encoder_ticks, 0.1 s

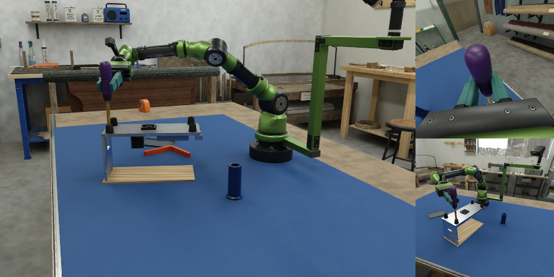R joints -8 49 -48 60 67 109 49, 620 40 312, 46 81 -37, 87 -50 0, 29. Camera 768 1223 473, -36 -89 -27, -93 38 1
1954,2607,1506,2730,2816,3284,2602,29

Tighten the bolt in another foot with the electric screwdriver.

1954,2606,1506,2729,2816,3284,2602,0
